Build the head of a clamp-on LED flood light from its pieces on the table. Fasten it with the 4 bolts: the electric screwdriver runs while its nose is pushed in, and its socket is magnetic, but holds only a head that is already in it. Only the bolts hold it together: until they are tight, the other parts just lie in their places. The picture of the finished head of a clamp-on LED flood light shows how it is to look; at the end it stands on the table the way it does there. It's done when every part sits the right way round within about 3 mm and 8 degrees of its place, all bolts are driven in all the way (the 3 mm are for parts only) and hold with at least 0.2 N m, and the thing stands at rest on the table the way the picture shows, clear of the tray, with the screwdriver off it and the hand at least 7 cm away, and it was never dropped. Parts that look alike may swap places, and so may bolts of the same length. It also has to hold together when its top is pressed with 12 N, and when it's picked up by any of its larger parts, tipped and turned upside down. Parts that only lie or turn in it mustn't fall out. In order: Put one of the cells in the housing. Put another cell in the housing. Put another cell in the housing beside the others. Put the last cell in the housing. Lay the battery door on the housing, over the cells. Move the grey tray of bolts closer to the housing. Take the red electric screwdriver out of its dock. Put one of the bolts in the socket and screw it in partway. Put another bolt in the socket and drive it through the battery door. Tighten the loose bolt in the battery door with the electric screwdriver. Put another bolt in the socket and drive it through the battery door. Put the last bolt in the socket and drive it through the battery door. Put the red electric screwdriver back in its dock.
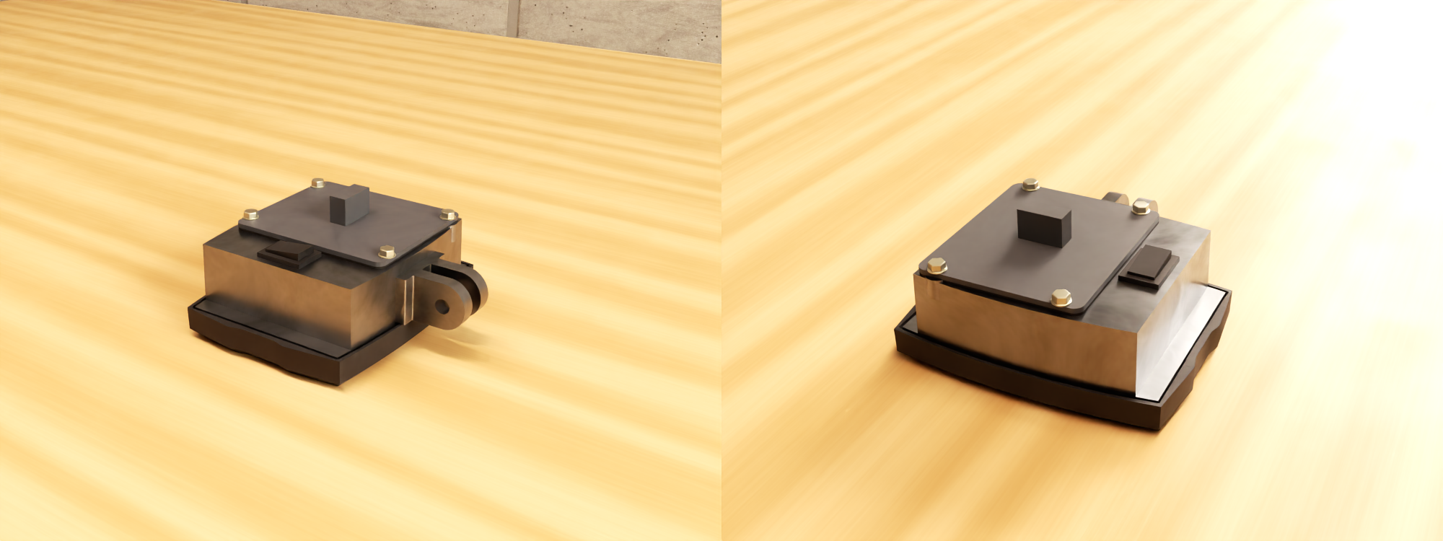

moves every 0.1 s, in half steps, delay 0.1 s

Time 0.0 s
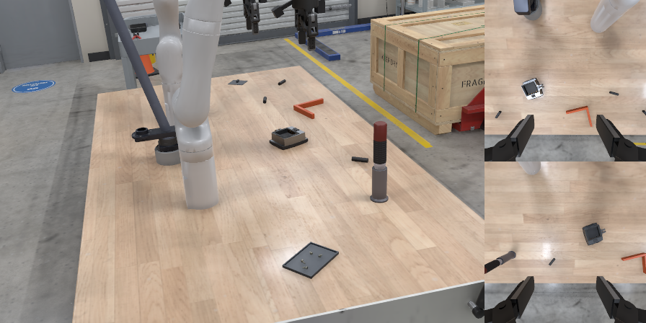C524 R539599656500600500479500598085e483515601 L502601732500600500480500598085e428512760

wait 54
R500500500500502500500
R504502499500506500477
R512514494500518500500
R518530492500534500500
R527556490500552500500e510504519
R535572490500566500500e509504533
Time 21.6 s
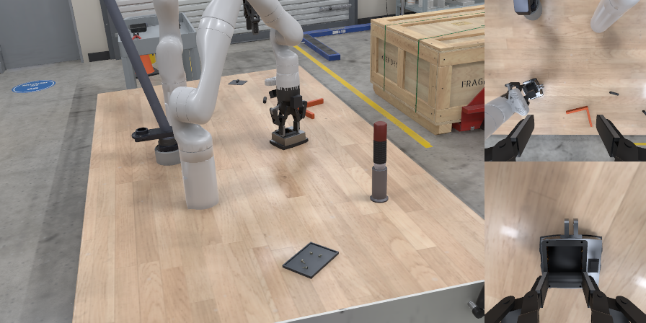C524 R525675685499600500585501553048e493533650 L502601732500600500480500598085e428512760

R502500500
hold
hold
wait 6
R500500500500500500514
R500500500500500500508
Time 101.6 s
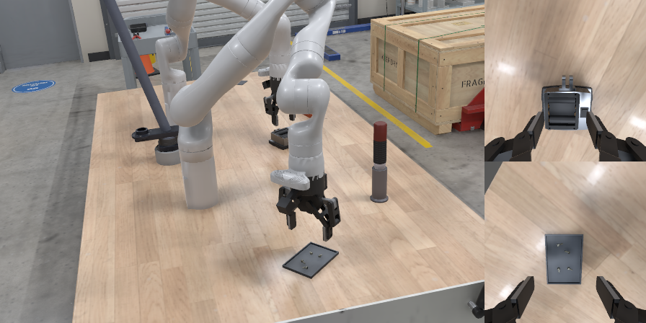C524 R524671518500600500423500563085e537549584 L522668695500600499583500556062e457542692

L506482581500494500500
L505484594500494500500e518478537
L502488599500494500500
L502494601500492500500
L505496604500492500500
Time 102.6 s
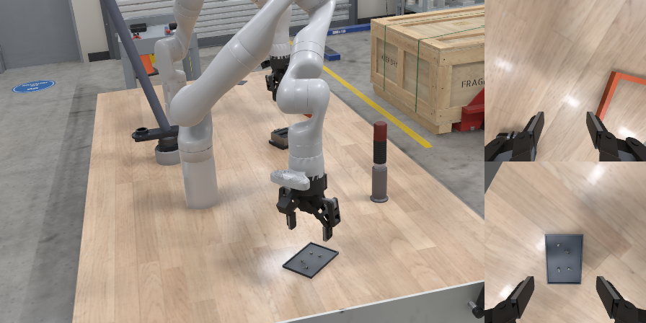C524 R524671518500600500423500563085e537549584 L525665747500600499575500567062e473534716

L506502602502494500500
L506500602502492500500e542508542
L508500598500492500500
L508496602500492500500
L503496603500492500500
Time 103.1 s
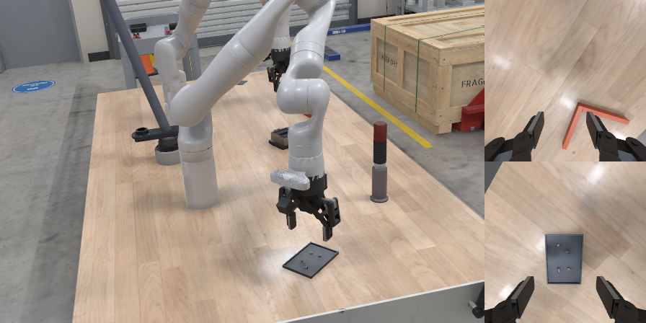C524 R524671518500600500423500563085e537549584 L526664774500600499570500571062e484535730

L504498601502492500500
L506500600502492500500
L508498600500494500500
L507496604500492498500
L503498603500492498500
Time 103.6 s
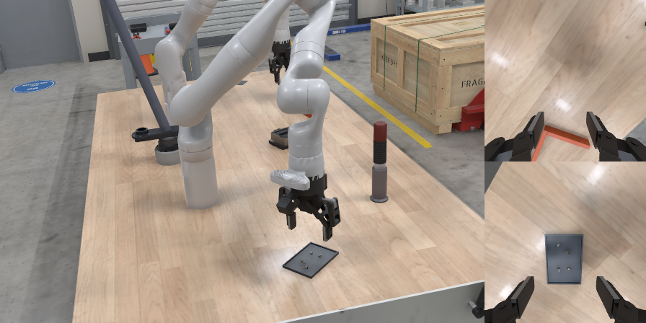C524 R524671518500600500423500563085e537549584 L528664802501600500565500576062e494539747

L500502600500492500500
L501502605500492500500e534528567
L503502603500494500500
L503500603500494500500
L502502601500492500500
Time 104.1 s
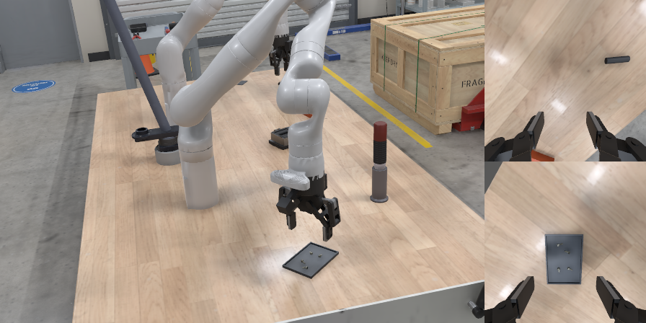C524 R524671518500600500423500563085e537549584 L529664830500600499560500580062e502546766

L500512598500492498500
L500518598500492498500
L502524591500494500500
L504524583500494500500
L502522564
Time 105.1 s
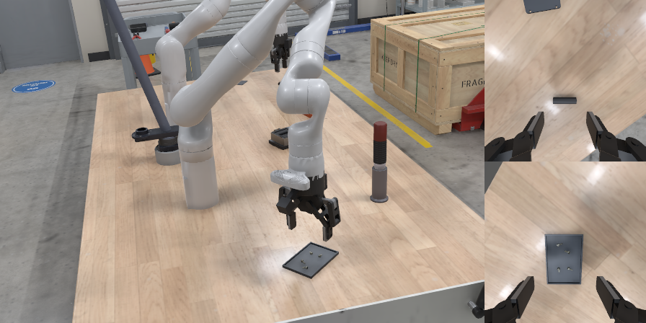C524 R524671518500600500423500563085e537549584 L529671861500600500553500585062e507560792

hold
hold
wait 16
L500504500
L500512502
L500526502
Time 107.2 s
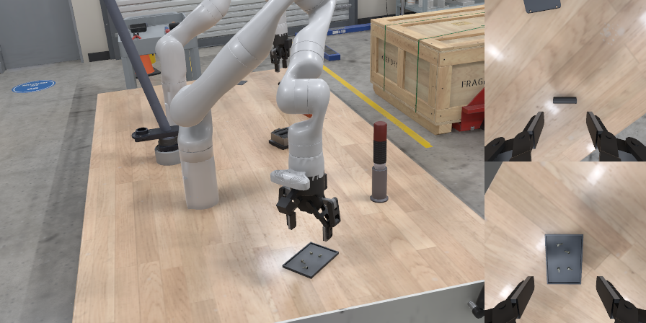C524 R524671518500600500423500563085e537549584 L529671860501600500553499585062e507561792

L499538504500502500500e512524509
L500544502
L500546500
L502536498
L498522500
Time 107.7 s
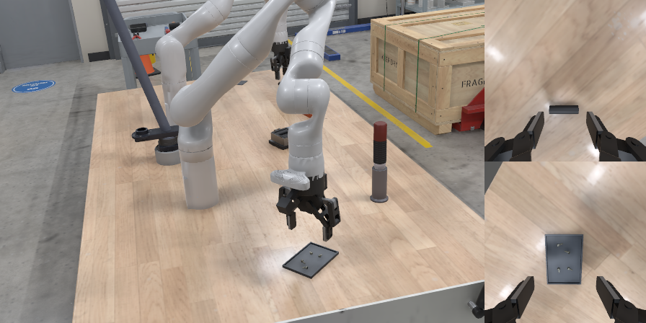C524 R524671518500600500423500563085e537549584 L530681861501600500554500584062e509566793

L498508502
L500504500
hold
L500500498500500500483
hold
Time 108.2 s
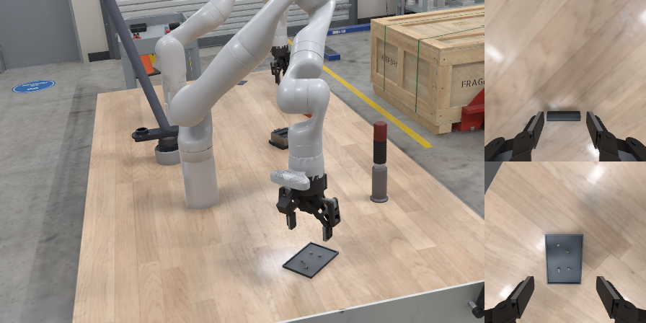C524 R524671518500600500423500563085e537549584 L529684861501600500554500584062e510567794

hold
L502500500500500500494
hold
hold
hold
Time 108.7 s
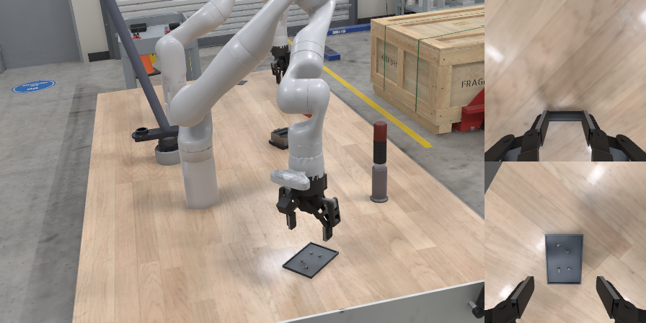C524 R524671518500600500423500563085e537549584 L529684861501600500554500584048e510567794

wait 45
L500498500
L500494500
L501486496
L500474490
L500460473500502500500
L499448459500504498500
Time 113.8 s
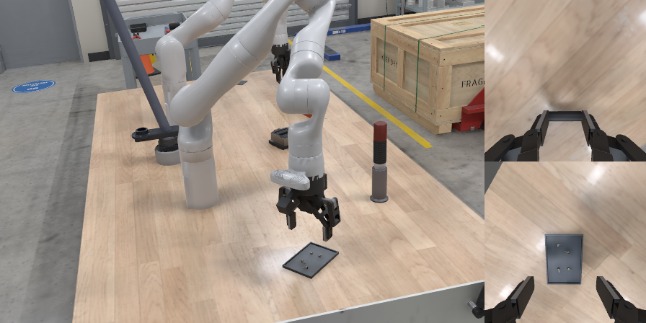C524 R524671518500600500423500563085e537549584 L529680859501600500554500584048e509563791

L499444440500504498500
L499450424500504500500
L500460412502506500500e484452418
L497472407502508498500
L495482405502508498500
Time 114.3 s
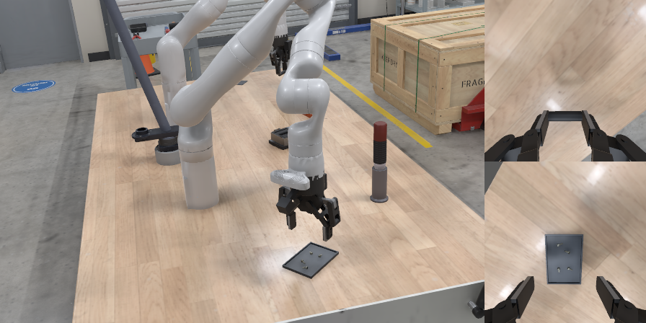C524 R524670518500600500423500563085e537549584 L529668843503600501557498582048e504551776

L496490401500506498500
L497496397500506498500
L492500400502508500500
L494500398502508498500e470476423
L497502397500508498500
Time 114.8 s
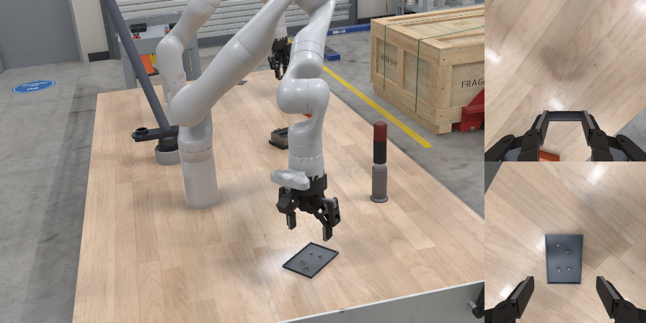C524 R524670518500600500423500563085e537549584 L528665816505600502563495578048e496540756

L496504399502508498500
L495504405502506498500
L497500405502506498500
L499496403500508498500
L498498399500508498500
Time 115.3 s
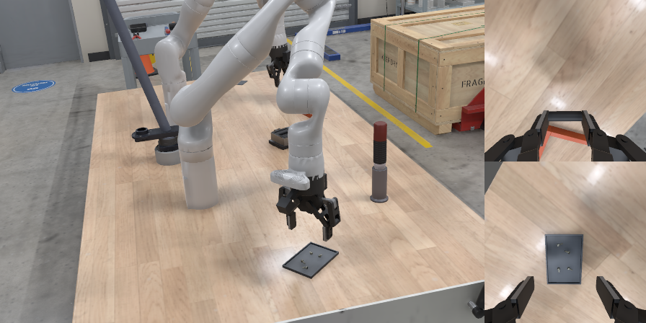C524 R524671518500600500423500563085e537549584 L527666787507600504568492573048e484534734

L495498403502508498500
L494500400502508498500
L494498398502508498500
L492500398500506498500
L496500401500506498500e453504438
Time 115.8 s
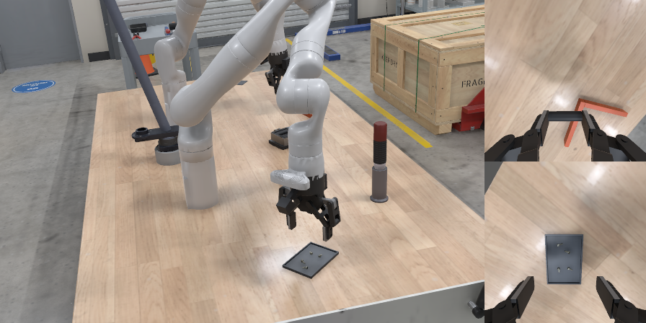C524 R524671518500600500423500563085e537549584 L525665760509599505573490568048e471532719

L497498403502508498500
L496496401502508498500
L496496399502508498500
L496502399502508498500
L496506399502508498500
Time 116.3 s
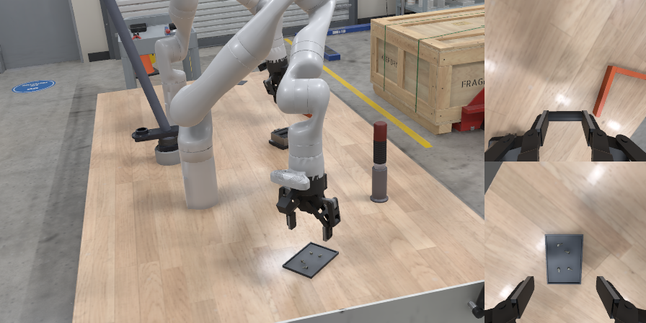C524 R524671518500600500423500563085e537549584 L524665736511599506576488563048e461534706

L498506399500508498500
L498504401500506498500
L499502403500506498500
L497506403502508498500
L497512403502508498500
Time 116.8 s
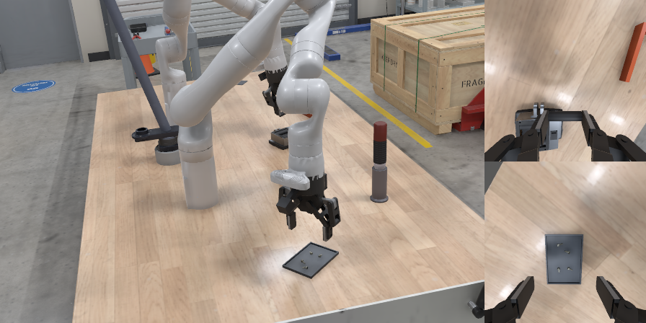C524 R524671518500600500423500563085e537549584 L523666707513599508580485558048e449541690

L495518413502506498500
L498518430500504498500
L499518452498504500500
L500514473
L500508490
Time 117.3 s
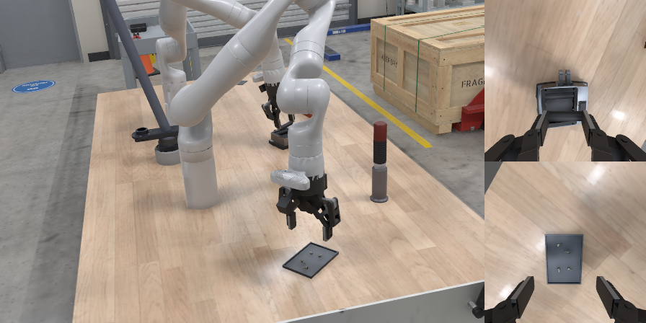C524 R524671518500600500423500563085e537549584 L522670688514599509583483554048e445548682

hold
hold
hold
hold
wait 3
L500500500502500498500
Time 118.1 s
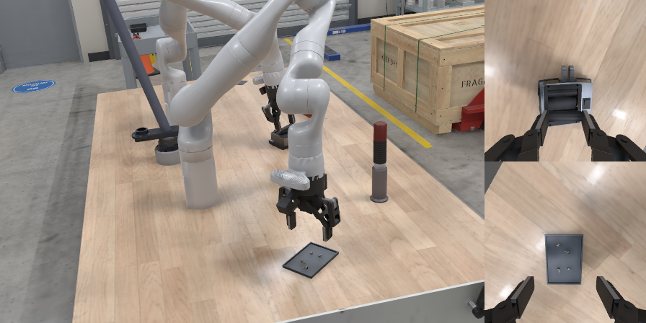C524 R524671518500600500423500563085e537549584 L522671687514599508583484554048e445548682

hold
hold
hold
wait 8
L502504498
L502508498
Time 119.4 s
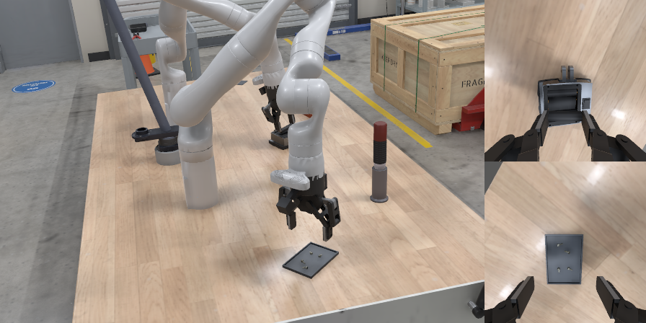C524 R524671518500600500423500563085e537549584 L522671687515598509583482553048e444548681

L500512500
L500512500
L498512500
L498508498
hold
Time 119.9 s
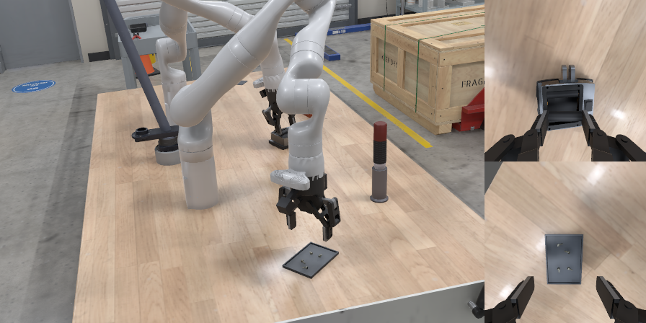C524 R524671518500600500423500563085e537549584 L523674687515598509583482553048e446550680

L498502500498500502500
L500502500497500505500
L500504502493500511500
L502504500491500514500
L502504500491500514500
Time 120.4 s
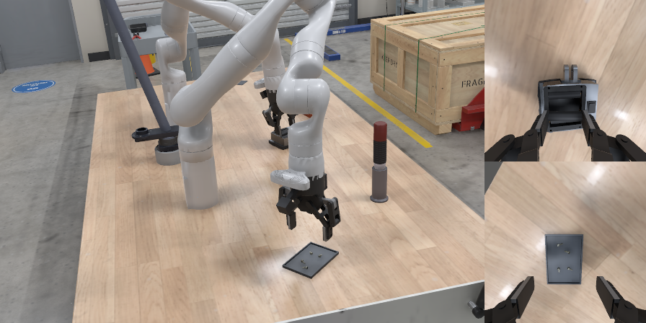C524 R524671518500600500423500563085e537549584 L522675687510599506583489554048e451549683

L502502500491500514500
L500500502491500512500
hold
L498500500
hold
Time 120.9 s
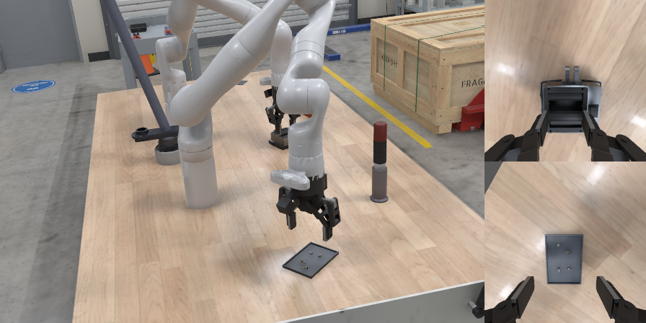C524 R524671518500600500423500563085e537549584 L523675687501600500584500554048e458548686

hold
hold
hold
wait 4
L500500500500500500514
L500500500500500500508
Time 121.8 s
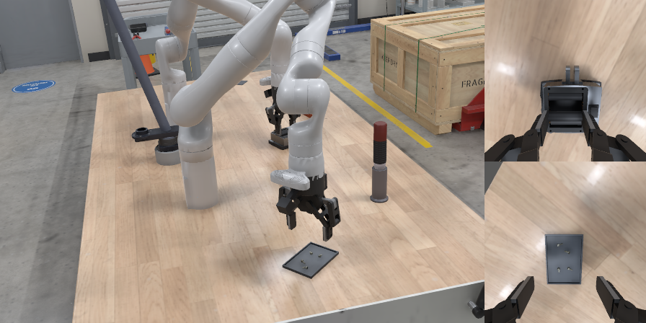C524 R524671518500600500423500563085e537549584 L523675687501600500584500554048e458548686

hold
hold
hold
hold
L500496498500500500506
L500488500e494498499
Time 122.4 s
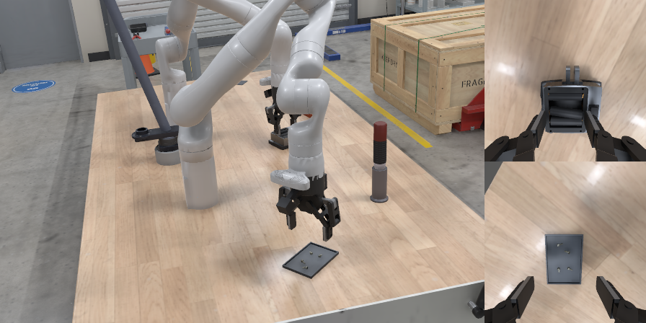C524 R524671518500600500423500563085e537549584 L522675687501600500584500554057e458548686

L498478500
L500476502
L500480500
L500490500
L500496498
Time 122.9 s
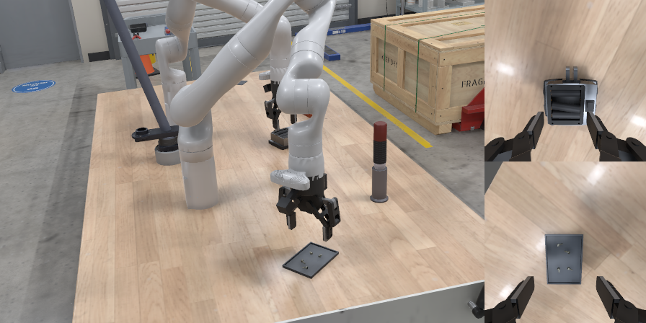C524 R524671518500600500423500563085e537549584 L522670687501600500584500554063e456546687

hold
hold
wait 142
L500500500500500500460
L500500500500500500460
L500500500500500500460
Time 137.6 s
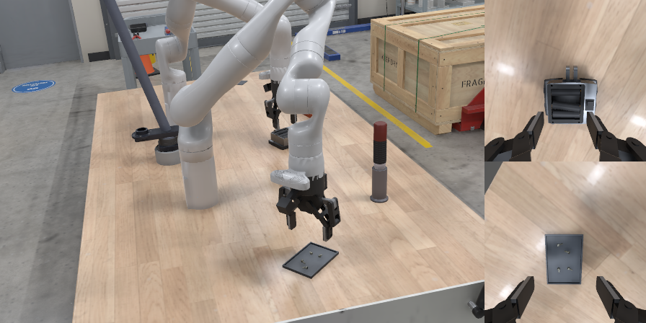C524 R524671518500600500423500563085e537549584 L522670687501600500584500554055e456546687

L500500500500500500463
hold
hold
hold
hold
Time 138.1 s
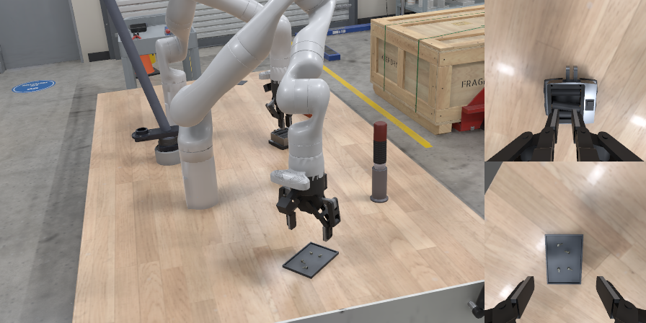C524 R524671518500600500423500563085e537549584 L522670687501600500584500554019e456546687

hold
L500502500
L502506500
L503512503
L505514503
L503514503500502502500
L502510502
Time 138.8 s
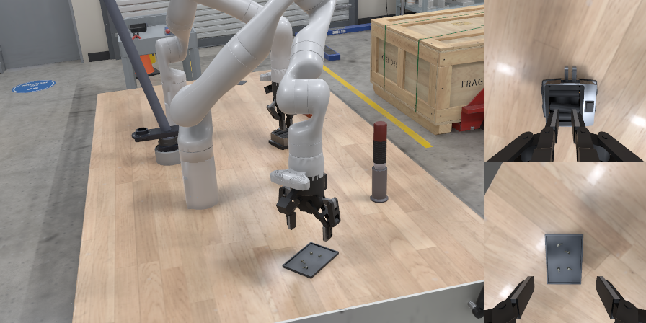C524 R524671518500600500423500563085e537549584 L523672688500600500584500554019e458548687

hold
hold
hold
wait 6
L500502498
L500504498
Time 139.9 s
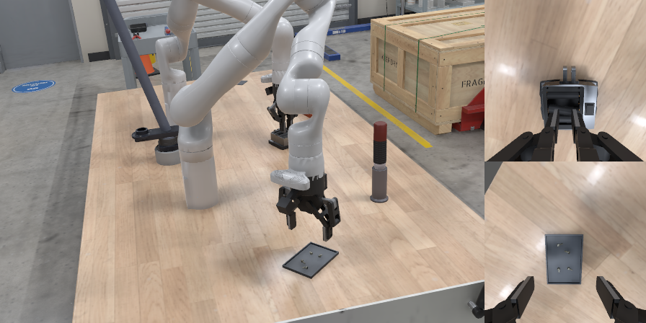C524 R524671518500600500423500563085e537549584 L523673688500600499584500553019e459548687

L500504500
L498504500
hold
L496504499
hold
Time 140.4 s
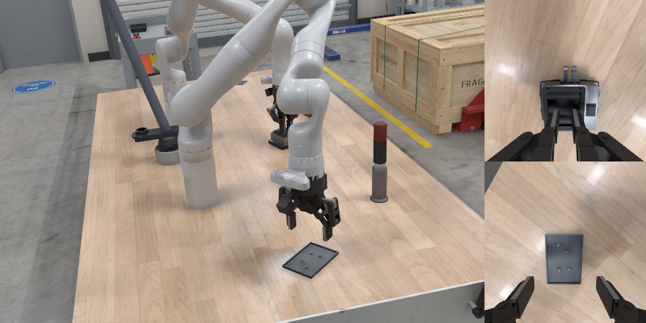C524 R524671518500600500423500563085e537549584 L523674688500600500584500554019e459548686

L498502498
L497504497
hold
L496502499500500500500
hold
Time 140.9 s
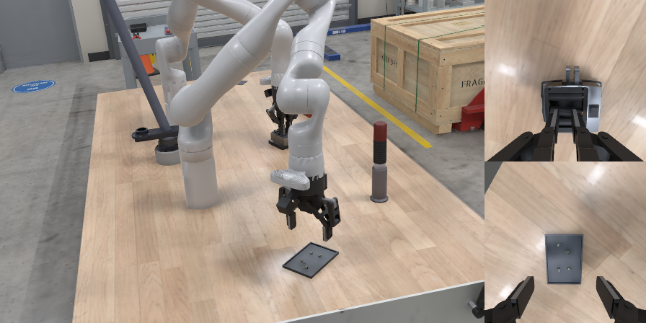C524 R524671518500600500423500563085e537549584 L522675687500600500585500553019e458549686

L498500498
hold
L498504498
hold
L502504498
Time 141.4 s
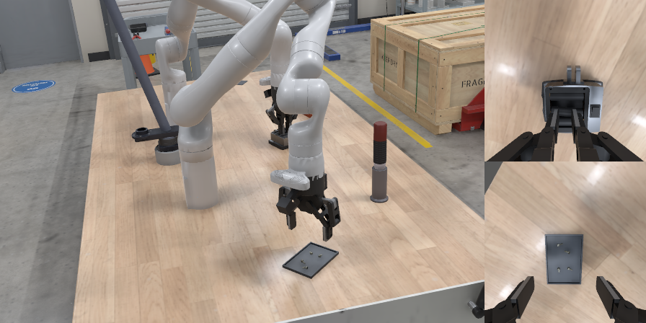C524 R524671518500600500423500563085e537549584 L522675687500600500584500554019e458549686

hold
L503504497
L505502497
L505502495
hold
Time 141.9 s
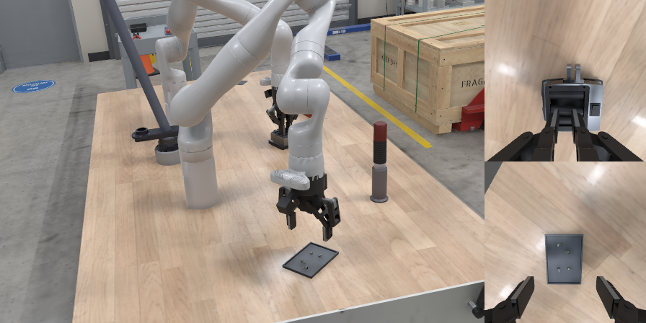C524 R524671518500600500423500563085e537549584 L523675686500600500584500554019e458549686

L502502498
L500502498
L501502496
hold
hold
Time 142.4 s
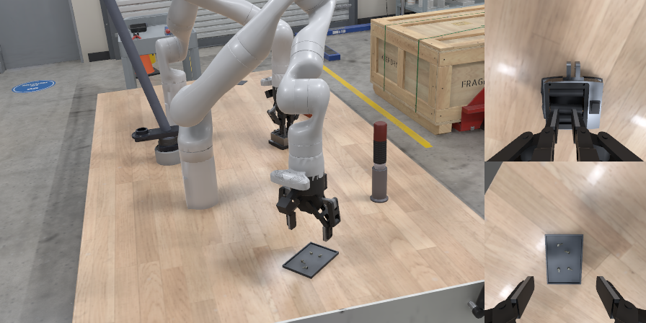C524 R524671518500600500423500563085e537549584 L523675685500600500584500554019e458550685

L500502500
hold
Le529468545
hold
hold
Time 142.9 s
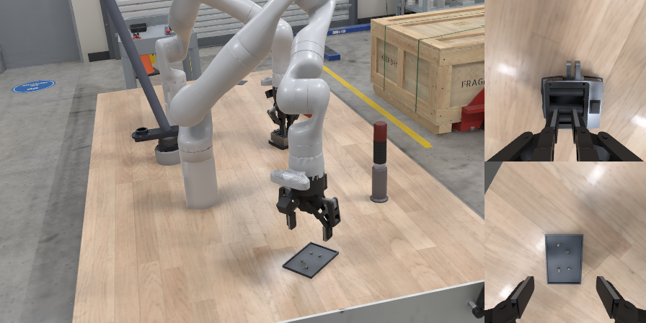C524 R524671518500600500423500563085e537549584 L523675686500600500584500554019e462546691

L498500500
L500498500500500500540
L499488504500500500540
L499478506500500500540
L500472508498500500538
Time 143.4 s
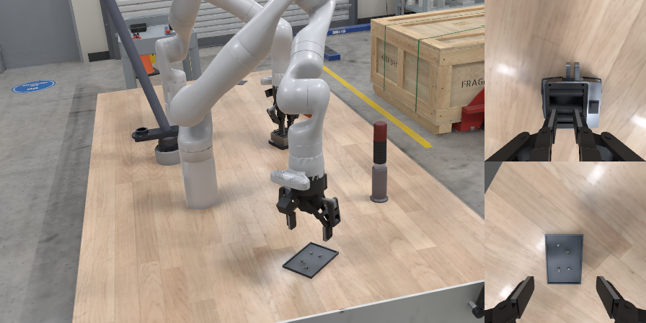C524 R524671518500600500423500563085e537549584 L523673686500600500584500554046e461544692

L500478508
L502486509
hold
L500500502
hold
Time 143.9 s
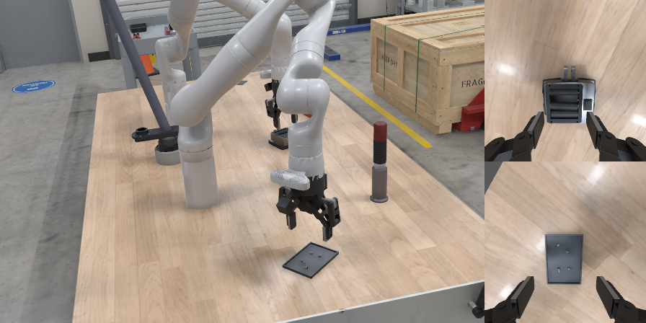C524 R524671518500600500423500563085e537549584 L523670688500600499584500554062e460542694

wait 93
L500498500
L500496502
L496492509
L488488524
L480482543500502500500
L469480565
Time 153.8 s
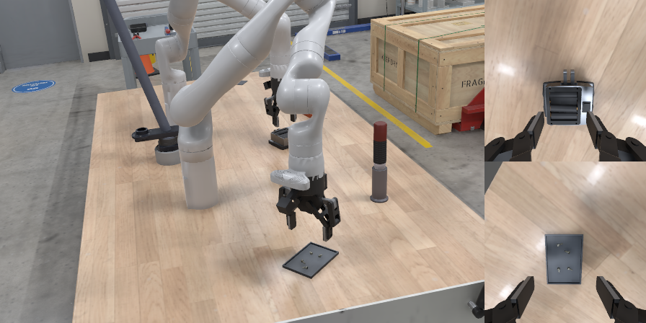C524 R524671518500600500423500563085e537549584 L521668691500600499585500553062e458538697

L457482582
L453488590
L457492591500502500500
L458496593502502500500
L458498593
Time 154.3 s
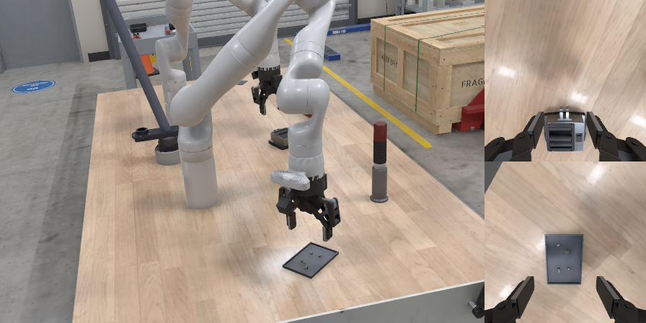C524 R524671518500600500423500563085e537549583 L511664714500600499585500552062e454527712

L456502595
L457502599
L457502597502502500500
L460502594
L463502592
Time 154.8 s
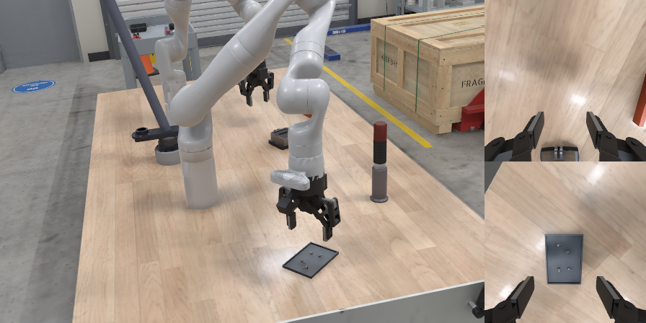C524 R524671518500600500423500563085e537549583 L499665739500600499586500551062e454521727

L464502594
L462500596500502500500
L461500598
L463498598
L465498599
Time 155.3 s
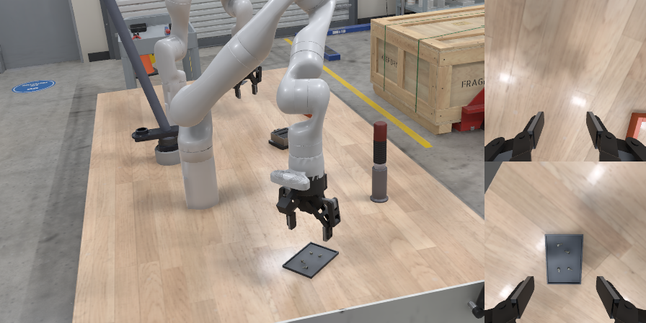C524 R524671518500600500423500563085e537549583 L489665765501600499587500550062e455517744

L466498597502500500500
L464500596
L458500595502502502500
L452500594
L447498588
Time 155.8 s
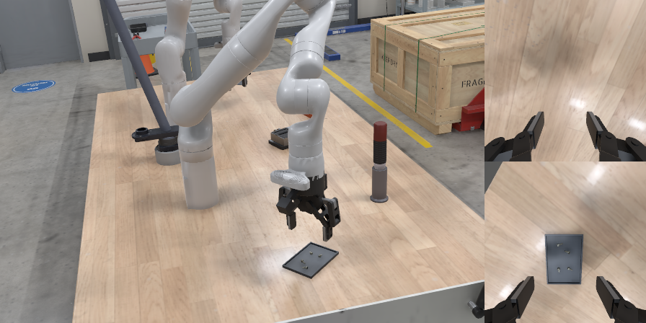C524 R524671518500600500423500563085e537549583 L479664791500600499587500549062e458517758

L446498584502500500500
L446498582
L444500584502502500500
L442504585
L439506587
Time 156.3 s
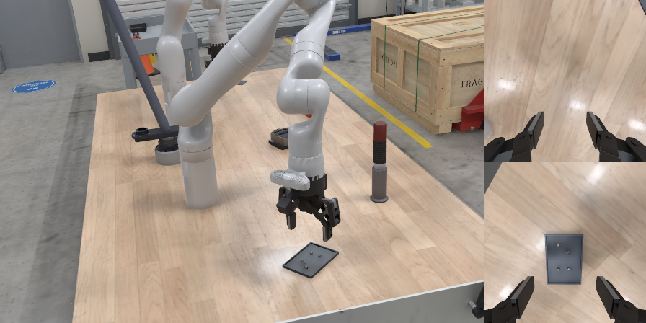C524 R524671518500600500423500563085e537549583 L464664813501600499588500548062e459518774

L439504587e511518568
L441502589502500500500
L441500589
L443502588500502500500
L448508587
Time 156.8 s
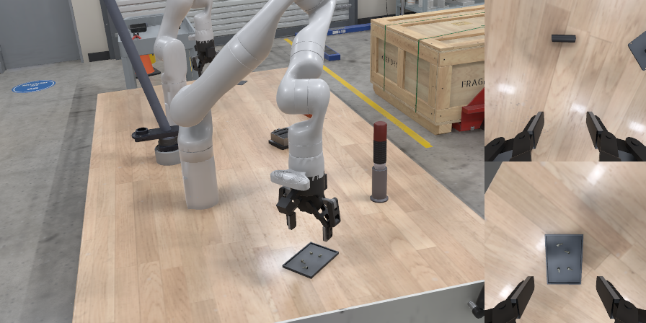C524 R524671518500600500423500563085e537549583 L448665837501600500588500547062e459523793

L454516586
L457524582
L463526574
L472522553
L484514533502502498500
